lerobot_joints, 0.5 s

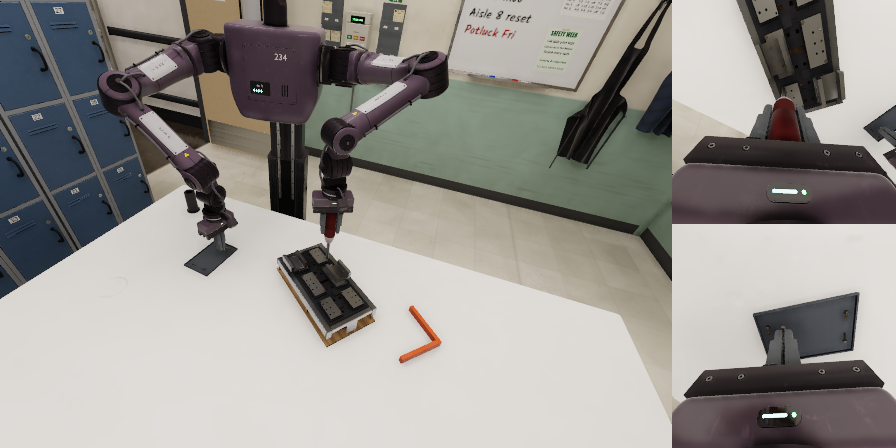R joints 76 28 -121 94 -52 -15 -88, 395 -126 30, 1 0 -100, 89 -45 1, 2. L joints 105 50 -126 111 -64 0 -18, 433 241 192, 1 0 -100, 24 -97 0, 33. Torso joints 820. Base. Camera 1137 272 753, -79 -2 -61, -9 99 9
{"right_j1.pos": 76.1, "right_j2.pos": 27.9, "right_j3.pos": -121.4, "right_j4.pos": 94.4, "right_j5.pos": -52.5, "right_j6.pos": -15.4, "right_j7.pos": -88.1, "right_grip.pos": 2, "left_j1.pos": 105.1, "left_j2.pos": 50.3, "left_j3.pos": -126.0, "left_j4.pos": 110.9, "left_j5.pos": -63.7, "left_j6.pos": 0.1, "left_j7.pos": -18.4, "left_grip.pos": 30, "t1.pos": 819.6, "forward.pos": 0.0, "left.pos": 0.0, "turn_left.pos": 0.0}

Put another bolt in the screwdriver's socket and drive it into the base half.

{"right_j1.pos": 77.2, "right_j2.pos": 28.7, "right_j3.pos": -120.8, "right_j4.pos": 96.1, "right_j5.pos": -53.8, "right_j6.pos": -15.2, "right_j7.pos": -87.3, "right_grip.pos": 0, "left_j1.pos": 102.7, "left_j2.pos": 50.9, "left_j3.pos": -123.9, "left_j4.pos": 110.3, "left_j5.pos": -64.5, "left_j6.pos": -1.0, "left_j7.pos": -19.2, "left_grip.pos": 21, "t1.pos": 819.8, "forward.pos": -0.1, "left.pos": -0.1, "turn_left.pos": 0.0}
